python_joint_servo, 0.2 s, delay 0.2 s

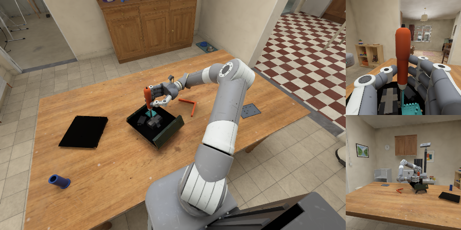R joints 51 63 39 87 -6 122 -82, 540 6 216, -27 96 3, 96 27 -3, 23, tips 0 -26 175, 30 20 178, 0 20 178, -30 21 178. Torso joints 671. Base. Camera 8 124 774, 56 -26 -79, -42 -91 0
arm.servo_j([0.898, 1.092, 0.683, 1.521, -0.097, 2.128, -1.433])
arm.gripper.move(0.023)
arm.move_thumb(0.000, -0.026, 0.175)
arm.move_index(0.030, 0.020, 0.178)
arm.move_middle(0.000, 0.020, 0.178)
arm.move_ring(-0.030, 0.021, 0.178)
torso.move(0.671)
base.move(0.000, 0.000, 0.000)

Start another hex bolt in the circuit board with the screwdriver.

arm.servo_j([0.904, 1.067, 0.691, 1.533, -0.091, 2.135, -1.425])
arm.gripper.move(0.008)
arm.move_thumb(0.000, -0.003, 0.167)
arm.move_index(0.030, 0.008, 0.174)
arm.move_middle(0.000, 0.007, 0.174)
arm.move_ring(-0.030, 0.009, 0.173)
